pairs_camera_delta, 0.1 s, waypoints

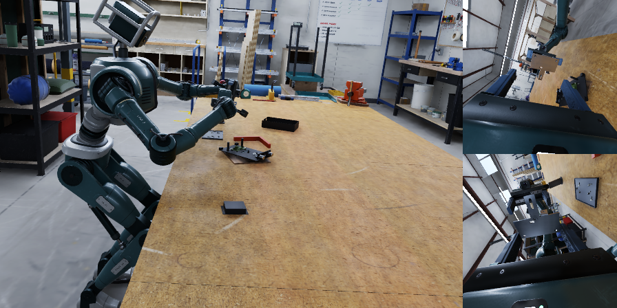R -47 -219 1708, -15 -25 96, -17 96 23, 77. L -14 -255 1802, -10 29 -95, -20 93 31, 91. Base. Camera 511, 6 -95 -30

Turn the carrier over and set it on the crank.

R: position x=+0 y=-12 z=+12 rotation rx=+3.3 ry=+0.1 rz=+1.4 grip=-8 | L: position x=-4 y=+15 z=-33 rotation rx=-0.4 ry=+0.0 rz=-0.1 | base forward=+0 left=+0 turn_left=+0.0
